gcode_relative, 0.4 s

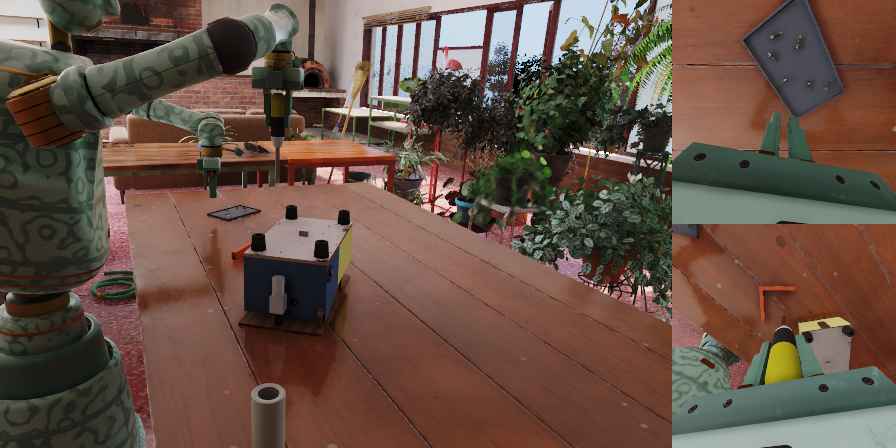R 540 -63 338, 0 1 -100, 85 -52 0, 33. L 464 380 65, 0 0 -100, -23 -97 0, 11. Base. Camera 182 -1217 459, 39 87 -29, 92 -40 4

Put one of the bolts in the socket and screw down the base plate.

T1 G91 G1 X1.6 Y-0.8 Z-8.7 A0.0 B0.0 C0.0 S22.3
T2 G91 G1 X17.3 Y-35.6 Z-12.1 A-0.2 B0.1 C18.1 S11.2
